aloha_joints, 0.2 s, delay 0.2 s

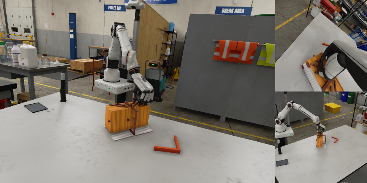R joints -52 32 88 17 49 -76, 402 566 145, 3 -13 -99, -10 99 -13, 0, tips 24 53 155, 26 77 156, 9 62 96, -14 58 85, -30 57 77. Torso joints 482. Base. Camera 1172 1024 503, -81 -51 -30, -56 82 10
[-0.904, 0.558, 1.530, 0.300, 0.850, -1.334, 0.00, 0.024, 0.053, 0.155, 0.026, 0.077, 0.156, 0.009, 0.062, 0.096, -0.014, 0.058, 0.085, -0.030, 0.057, 0.077, 0.482, 0.000, 0.000, 0.000]

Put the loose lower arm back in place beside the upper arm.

[-0.901, 0.547, 1.511, 0.274, 0.883, -1.323, 0.01, 0.024, 0.048, 0.154, 0.025, 0.084, 0.156, 0.009, 0.062, 0.099, -0.014, 0.058, 0.088, -0.030, 0.056, 0.079, 0.482, 0.000, 0.000, 0.000]
